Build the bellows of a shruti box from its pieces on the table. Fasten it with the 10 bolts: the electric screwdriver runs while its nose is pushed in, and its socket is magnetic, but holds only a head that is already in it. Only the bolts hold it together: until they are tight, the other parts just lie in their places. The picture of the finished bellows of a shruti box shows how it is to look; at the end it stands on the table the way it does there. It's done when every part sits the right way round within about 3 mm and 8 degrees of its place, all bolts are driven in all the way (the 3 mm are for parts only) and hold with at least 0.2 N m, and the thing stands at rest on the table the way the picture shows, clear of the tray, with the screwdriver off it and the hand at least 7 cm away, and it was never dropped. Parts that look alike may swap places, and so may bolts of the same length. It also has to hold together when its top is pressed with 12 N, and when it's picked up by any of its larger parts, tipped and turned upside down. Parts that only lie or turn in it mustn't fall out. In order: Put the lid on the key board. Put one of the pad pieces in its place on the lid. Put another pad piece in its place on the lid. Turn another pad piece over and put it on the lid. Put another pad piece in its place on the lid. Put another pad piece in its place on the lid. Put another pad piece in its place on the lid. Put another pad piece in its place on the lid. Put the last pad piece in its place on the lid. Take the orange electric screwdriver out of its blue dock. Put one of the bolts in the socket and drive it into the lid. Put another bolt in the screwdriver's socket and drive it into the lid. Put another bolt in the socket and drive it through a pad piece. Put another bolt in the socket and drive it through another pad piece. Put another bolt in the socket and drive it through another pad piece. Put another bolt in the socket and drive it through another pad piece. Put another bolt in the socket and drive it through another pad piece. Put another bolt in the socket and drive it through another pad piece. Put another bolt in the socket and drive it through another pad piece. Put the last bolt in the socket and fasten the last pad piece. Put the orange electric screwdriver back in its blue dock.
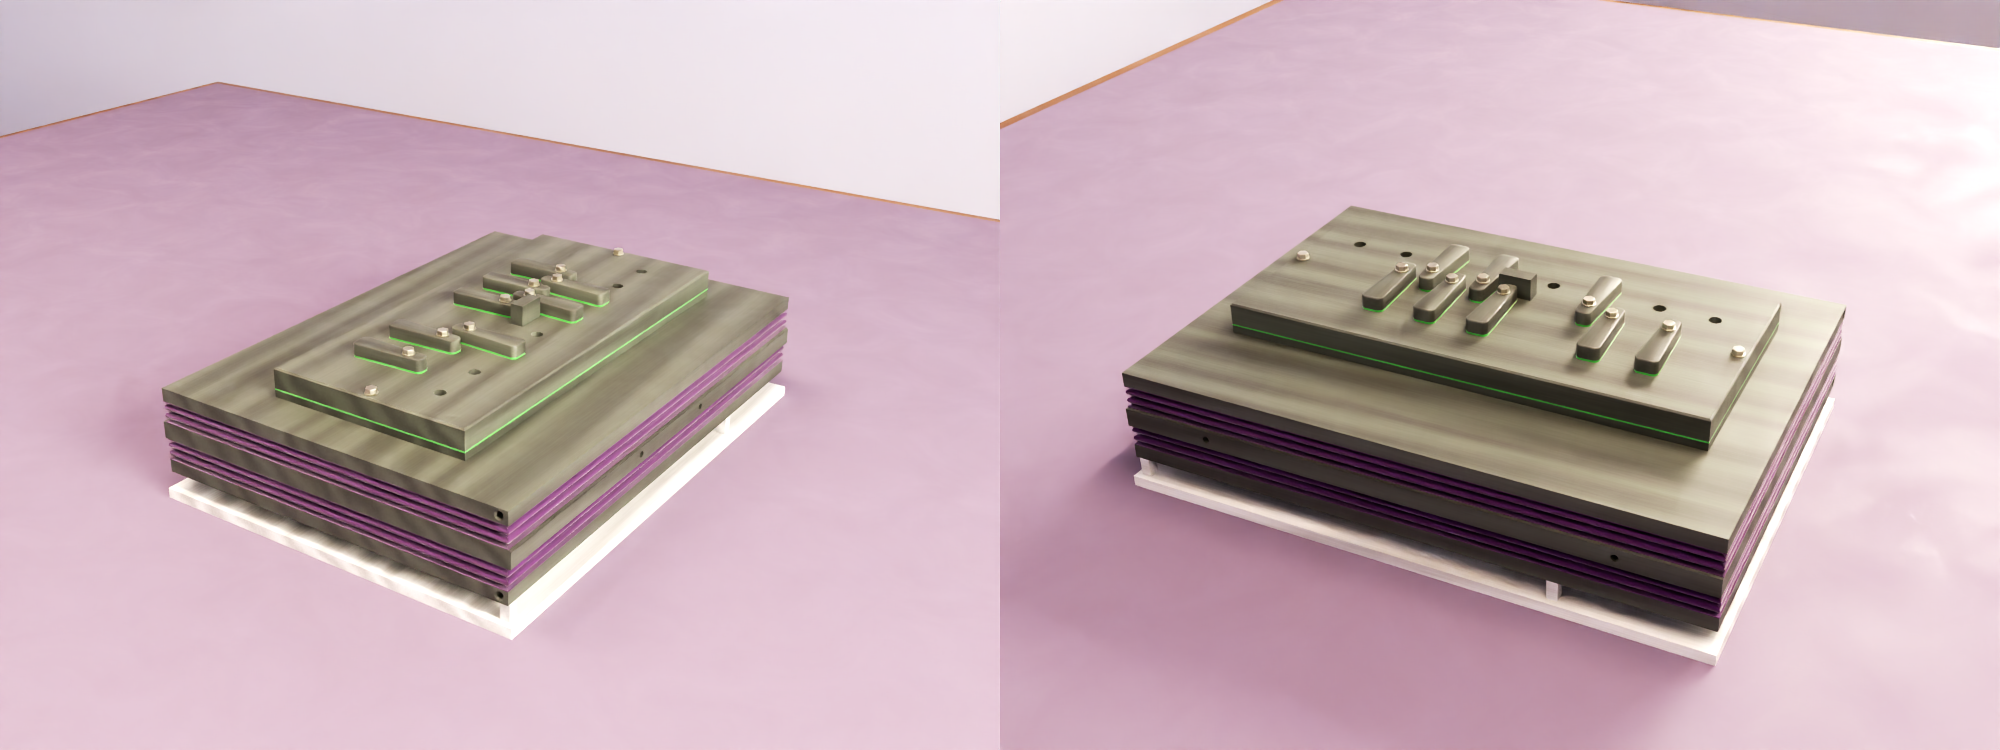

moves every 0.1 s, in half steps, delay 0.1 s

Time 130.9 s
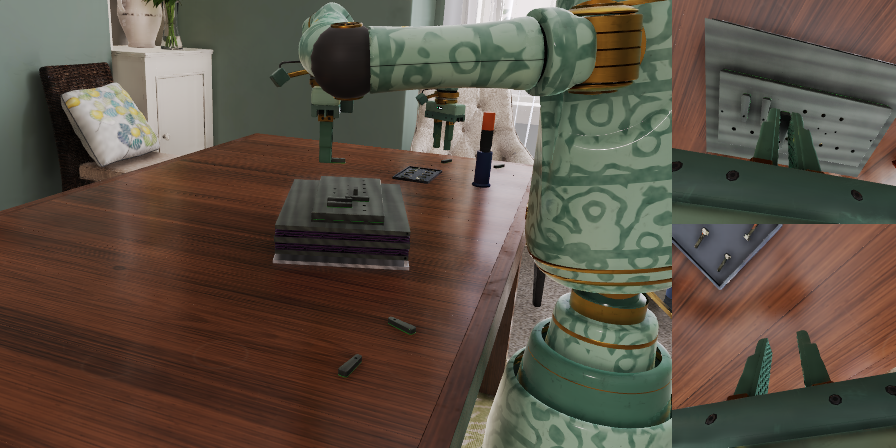C518 R585589696497600496438501578028e636517648 L501561526502600494508506600010e508514454

B500480500
hold
hold
hold
hold
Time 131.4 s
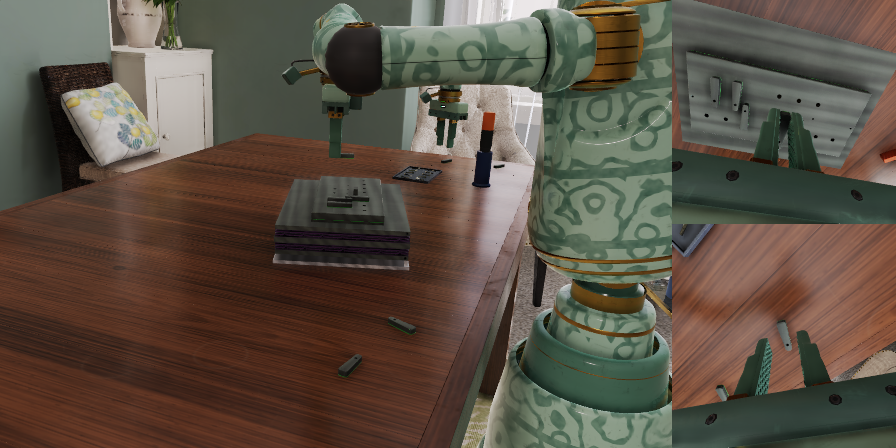C518 R588589702497600496438501578028e638517652 L504561532502600494508506600010e510514459

hold
hold
hold
hold
hold
